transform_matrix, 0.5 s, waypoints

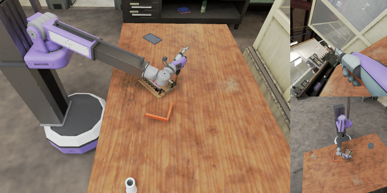R 828 -79 985, -7 100 -2, 100 7 7, 0, tips 65 95 80, 22 30 65, 5 29 67, -11 29 68, -28 37 72. Base. Camera 653 -1021 1655, -1 66 -75, 100 2 0
matrix: -0.067 0.995 -0.070 0.828 0.012 0.071 0.997 -0.079 0.998 0.066 -0.016 0.985; gripper: 0.000; thumb: 0.065 0.095 0.080; index: 0.022 0.030 0.065; middle: 0.005 0.029 0.067; ring: -0.011 0.029 0.068; little: -0.028 0.037 0.072
base: 0.000 0.000 0.000

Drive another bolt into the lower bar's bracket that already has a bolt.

matrix: -0.060 0.996 -0.070 0.827 -0.002 0.070 0.998 -0.079 0.998 0.060 -0.002 0.981; thumb: 0.065 0.096 0.080; index: 0.022 0.032 0.060; middle: 0.005 0.031 0.060; ring: -0.012 0.030 0.062; little: -0.028 0.036 0.069
